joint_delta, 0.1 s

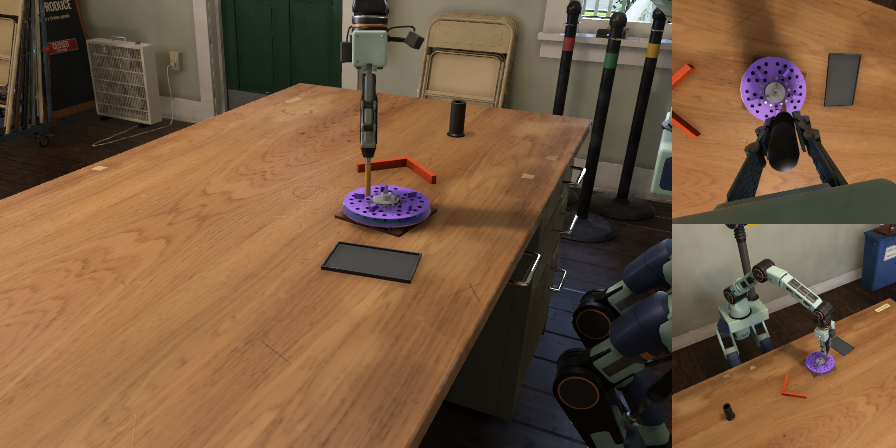R joints -21 46 2 67 8 68 -6, 582 272 159, -8 14 -99, -42 90 16, 32. Torso joints 306. Base. Camera 110 1312 509, 42 -81 -42, -89 -46 1

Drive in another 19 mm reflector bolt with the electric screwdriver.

R434493470503449490559468 B500500500
